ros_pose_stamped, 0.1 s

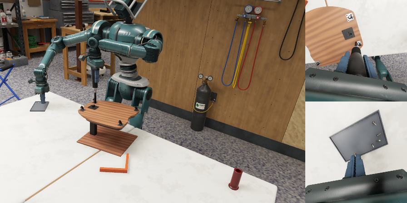R 466 -363 52, 0 0 -100, -88 -48 0, 2. L 450 99 332, 0 1 -100, -36 -93 -1, 35. Base. Camera 1405 1003 808, -80 -44 -41, -52 85 10
right_pose: {position: {x: 0.4664, y: -0.3628, z: 0.0518}, orientation: {x: -0.860, y: 0.511, z: 0.001, w: 0.001}}
right_gripper: {position: 0.0018}
left_pose: {position: {x: 0.4498, y: 0.0989, z: 0.3320}, orientation: {x: -0.983, y: 0.185, z: 0.000, w: 0.005}}
left_gripper: {position: 0.0346}
base: {forward: 0.0000, left: 0.0000, turn_left: 0.000}

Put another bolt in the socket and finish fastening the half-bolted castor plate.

right_pose: {position: {x: 0.4667, y: -0.3628, z: 0.0515}, orientation: {x: -0.860, y: 0.511, z: 0.001, w: 0.001}}
right_gripper: {position: 0.0000}
left_pose: {position: {x: 0.4501, y: 0.0994, z: 0.3377}, orientation: {x: -0.983, y: 0.185, z: 0.000, w: 0.005}}
left_gripper: {position: 0.0204}
base: {forward: 0.0001, left: 0.0000, turn_left: 0.000}
